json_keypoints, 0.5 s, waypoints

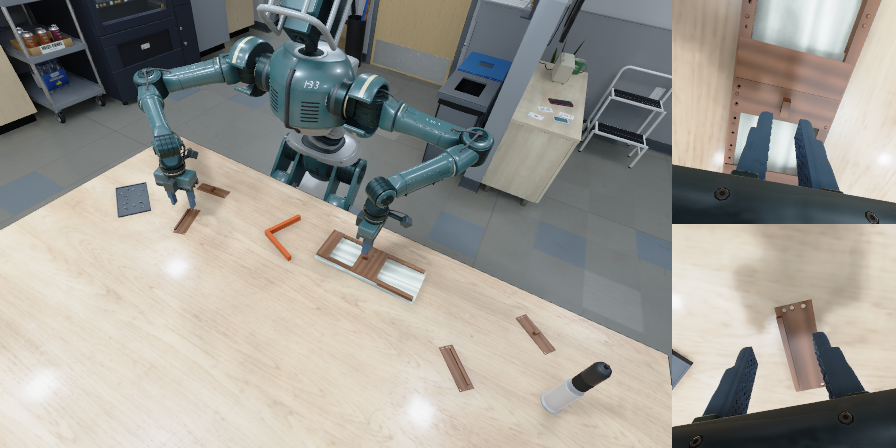R 451 -195 814, 0 0 -100, -33 95 0, 51. L 309 385 836, 0 -1 -100, 100 2 0, 22. Base. Camera 977 576 1612, -64 -29 -71, -49 87 9
{"right": {"points": [451.1, -194.0, 933.6, 462.5, -228.0, 813.7, 439.5, -161.1, 813.5]}, "left": {"points": [309.1, 385.7, 955.5, 330.2, 385.5, 835.6, 288.6, 384.5, 835.5]}, "base": [0.0, 0.0, 0.000]}

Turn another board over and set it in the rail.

{"right": {"points": [450.9, -194.0, 933.0, 457.7, -214.4, 813.1, 444.0, -174.4, 812.9]}, "left": {"points": [309.3, 385.6, 955.1, 330.2, 385.4, 835.1, 288.6, 384.5, 835.0]}, "base": [0.0, 0.1, 0.000]}
